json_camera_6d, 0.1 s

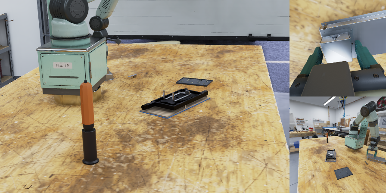R -208 -133 2184, 2 95 30, -32 -28 90, 78. Camera 570, -2 -95 -30
{"arm": {"position": [-0.208, -0.133, 2.184], "rotation": [-0.945, 0.120, -0.303, -0.325, -0.277, 0.904], "gripper": 0.078}}

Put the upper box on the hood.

{"arm": {"position": [-0.208, -0.133, 2.184], "rotation": [-0.946, 0.119, -0.301, -0.323, -0.279, 0.904], "gripper": 0.080}}
